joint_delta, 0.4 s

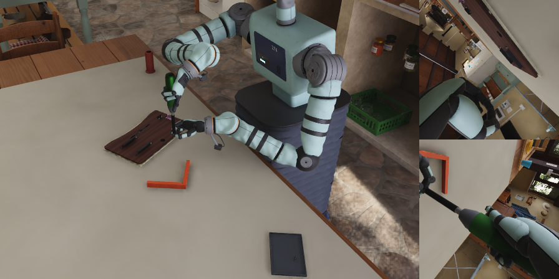R joints 81 23 -53 107 58 -122 32, 556 9 280, 71 -53 -47, 51 84 -17, 0, tips 57 79 66, 17 28 69, 4 21 56. L joints 21 17 -39 114 -21 -38 -28, 526 30 127, 98 18 -7, -19 98 -5, 0, tips 14 -33 91, 16 -44 92, 6 -36 59. Torso joints 207. Base. Camera 1012 1149 1003, -40 -70 -59, -87 49 0

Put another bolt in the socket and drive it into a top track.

R497472508482515424560500t497500502i500499494m500504494 L500500500502502497499500t500499499i500501500m500500500 B500500500
